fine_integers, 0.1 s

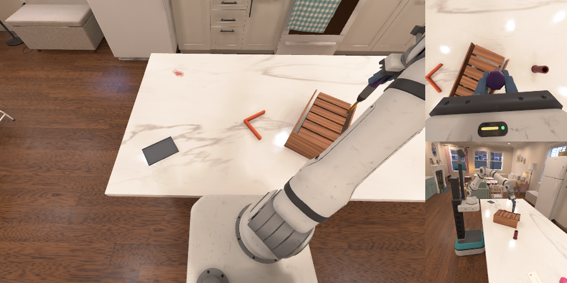R 550 -461 300, 38 -4 -92, -9 -100 0, 30. Base. Head 0 58. Camera -8 150 759, 53 0 -85, 0 -100 0
55029,-46125,29960,30608,-1456,6043,2994,0,0,0,10,10101

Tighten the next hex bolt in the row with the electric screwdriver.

54941,-46126,29440,30602,-1449,6009,0,-19,-1,0,10,10099
